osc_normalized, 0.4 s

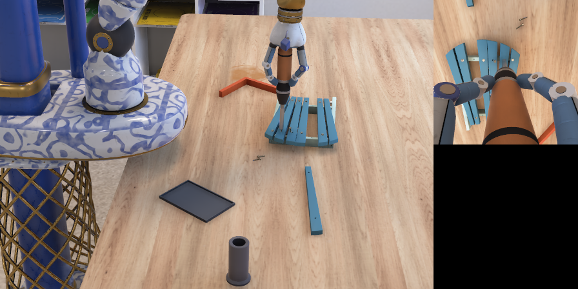R 469 90 182, -4 -7 -100, -81 58 0, 29, tips 0 -23 146, 22 11 147, -16 11 145. Base. Camera 415 -1570 903, -6 87 -48, 100 7 0

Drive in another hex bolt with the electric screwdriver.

[0.002, 0.002, -0.044, 0.000, 0.000, 0.000, 0.81, 0.000, 0.000, 0.000, 0.002, -0.008, -0.011, 0.000, 0.000, 0.000, 0.000, 0.000, 0.000]
